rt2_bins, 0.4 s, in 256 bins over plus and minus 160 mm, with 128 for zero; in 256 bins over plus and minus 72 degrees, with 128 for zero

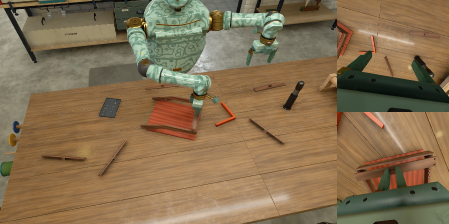R 573 18 102, 0 0 -100, 90 -43 0, 17. L 462 362 301, 0 0 -100, 0 100 0, 110. Base. Camera 1343 -291 1068, -63 12 -77, 19 98 0

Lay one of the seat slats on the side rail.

0 128 128 125 128 128 128 255 128 128 128 128 128 128 0 128 128 128
